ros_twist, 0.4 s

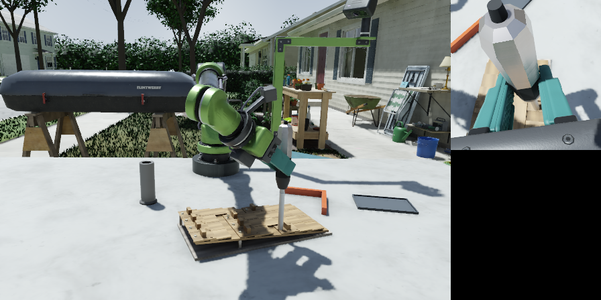R 506 135 169, -42 69 -60, 86 52 0, 30. Camera 1157 4 359, -97 2 -24, 2 100 1

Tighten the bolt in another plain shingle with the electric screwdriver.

twist: {linear: {x: -0.006, y: 0.012, z: 0.018}, angular: {x: -0.07, y: -0.05, z: 0.00}}
gripper: {position: 0.001}
